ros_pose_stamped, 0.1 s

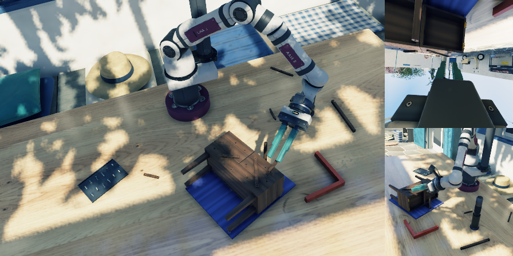R 441 169 156, 56 -70 -44, 78 63 0, 16. Camera 971 -83 947, -67 5 -74, 24 96 -14
pose: {position: {x: 0.4411, y: 0.1686, z: 0.1557}, orientation: {x: 0.367, y: 0.765, z: -0.228, w: 0.476}}
gripper: {position: 0.0164}

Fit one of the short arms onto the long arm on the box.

pose: {position: {x: 0.4456, y: 0.1617, z: 0.1574}, orientation: {x: 0.396, y: 0.824, z: -0.175, w: 0.366}}
